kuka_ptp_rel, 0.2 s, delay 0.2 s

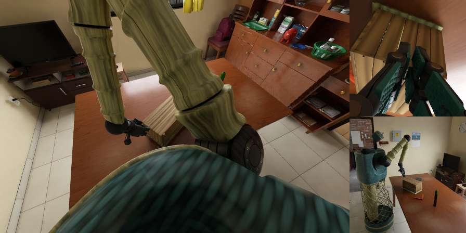R joints 133 5 21 139 -90 -45 8, 460 -208 189, 4 -45 -89, 100 8 0, 6. Torso joints 738. Base. Head -50 54. Camera 98 -56 816, 38 -45 -81, -76 -65 0

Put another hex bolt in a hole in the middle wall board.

PTP_REL {A1 -0.73, A2 -1.33, A3 -0.33, A4 -0.49, A5 0.19, A6 -0.61, A7 1.20}
